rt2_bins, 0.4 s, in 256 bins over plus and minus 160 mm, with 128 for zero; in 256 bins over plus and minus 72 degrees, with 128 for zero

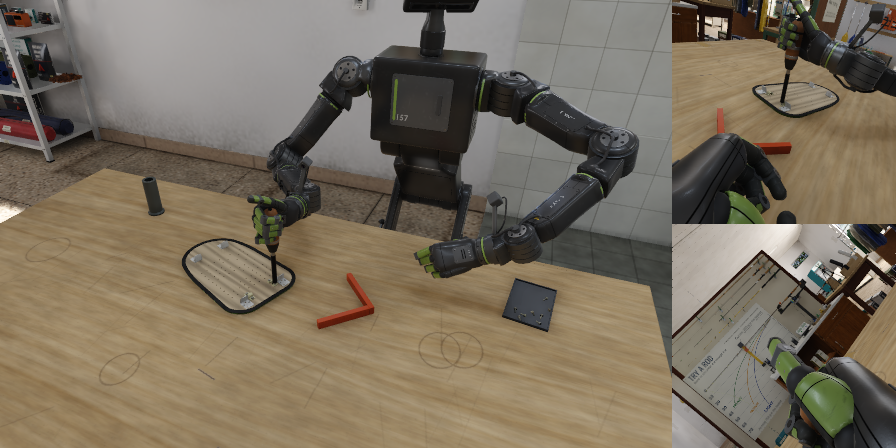R 642 -160 206, 81 58 7, 57 -81 14, 0, tips 66 95 80, 21 34 69, 5 30 61, -11 28 62, -29 44 74. L 438 120 83, -51 -58 -64, -70 71 -7, 3, tips 18 -34 106, 18 -60 108, 6 -43 74, -10 -40 66, -21 -39 60. Base. Camera 1330 255 728, -78 -32 -54, -38 93 0

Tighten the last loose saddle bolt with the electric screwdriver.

0 127 128 125 128 128 128 255 128 128 128 128 128 128 128 128 128 128 128 128 128 128 128 128 128 128 128 128 128 248 128 128 128 128 128 128 128 128 128 128 128 128 128 128 128 128 128 128
